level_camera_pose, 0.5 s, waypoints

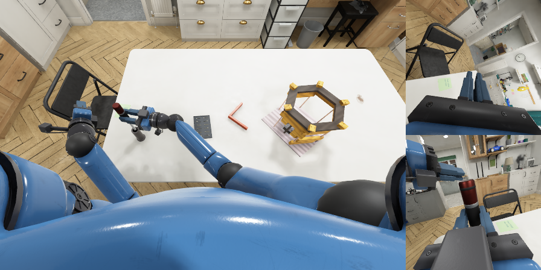R -337 598 384, -99 0 17, 17 0 99, 30. L -466 514 373, -47 27 84, 45 -74 50, 9. Base. Head 0 64. Camera 826, 0 90 44, 100 0 0
R416650346401500517517500599030 L383628343453527584545426550009 B500500500 E500500

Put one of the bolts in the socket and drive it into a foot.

R433638348402496522522502598000 L407648347477554581524423558009 E501500
